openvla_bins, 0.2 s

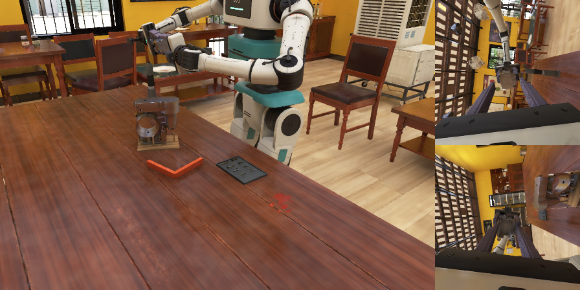R -215 -391 1304, 43 40 -81, 22 82 53, 52. L -191 -368 1253, -43 -40 81, 23 82 52, 70. Base. Camera 553, 1 -90 -44

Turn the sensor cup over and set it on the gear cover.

128 128 128 128 128 128 83 125 125 136 127 128 129 139 128 128 128
